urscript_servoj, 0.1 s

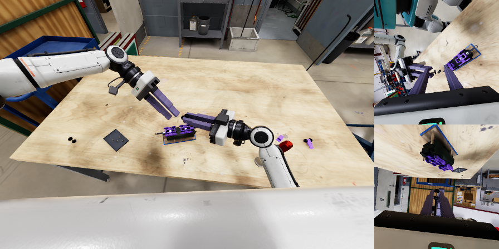R joints -5 15 -11 122 65 -55 -43, 440 -16 185, 49 83 -26, -85 52 6, 19. L joints 88 33 -102 76 141 -72 -2, 452 47 195, -37 -64 -67, 34 58 -74, 49. Torso joints 387. Base. Head -2 56. Camera 141 -2 584, 56 -2 -83, -4 -100 0
servoj([-0.0821, 0.2648, -0.1962, 2.1308, 1.1321, -0.9648, -0.7519]) # right
rq_move(217) # right
servoj([1.5366, 0.5774, -1.7864, 1.3205, 2.4667, -1.2587, -0.0314]) # left
rq_move(158) # left
set_torso([0.387])
set_base([0.000, 0.000, 0.0000])
set_head([-0.0365, 0.9783])

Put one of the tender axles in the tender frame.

servoj([-0.1200, 0.2305, -0.2511, 2.0674, 1.2013, -0.8557, -0.9432]) # right
rq_move(223) # right
set_base([0.000, 0.000, -0.0003])
